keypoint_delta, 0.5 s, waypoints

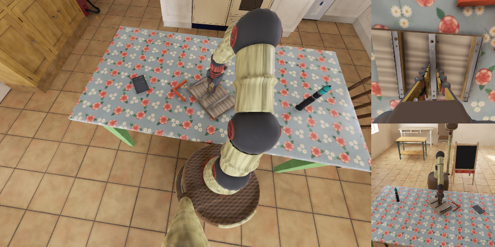R 174 822 611, 0 100 1, -65 -1 76, 16. Base. Camera 1623, 0 91 40, 100 0 0

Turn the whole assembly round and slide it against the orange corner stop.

R500500500490499513510499489 B500500500
